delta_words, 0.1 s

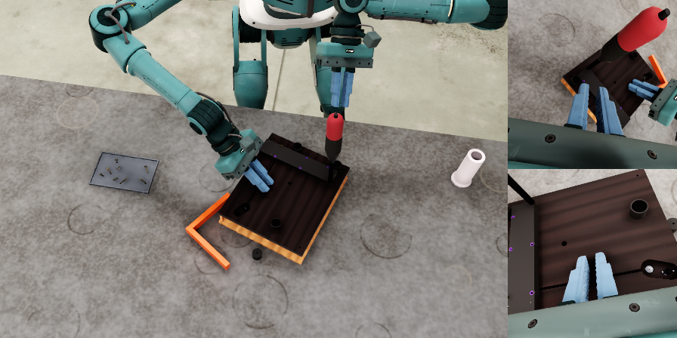R 30 1004 605, 61 71 -35, -49 -1 -87, 11. L 189 851 720, -5 74 -67, -97 -19 -14, 11. Base. Camera 1830, 0 84 54, 100 0 0

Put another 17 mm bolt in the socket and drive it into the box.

R left 2 down 19 away 3 tipaway 2 tipleft 2 open 1 L right 1 up 37 near 9 tipnear 12 cw 3 tipright 10 B500500500
